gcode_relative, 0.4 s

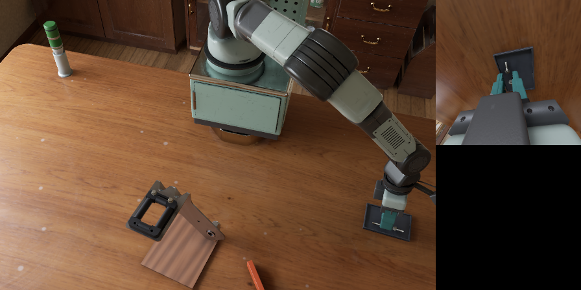R 258 430 32, 14 10 -99, -99 12 -12, 20. Camera 923 170 1002, -62 -16 -77, -26 96 1

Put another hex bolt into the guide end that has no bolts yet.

G91 G1 X0.9 Y1.6 Z-9.2
